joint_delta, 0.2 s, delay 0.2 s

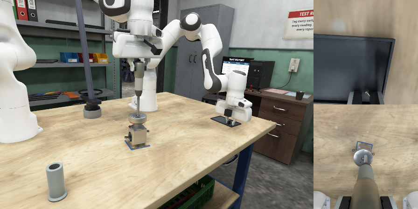R joints 41 -2 2 122 0 60 43, 444 6 325, 0 0 -100, 0 -100 0, 37. L joints -61 41 35 123 -47 31 -84, 560 565 19, 0 0 -100, 100 -7 0, 10. Camera 1004 -402 389, -71 64 -28, 66 75 5

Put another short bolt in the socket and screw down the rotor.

R501501501504499494502490 L499486503509509496521500
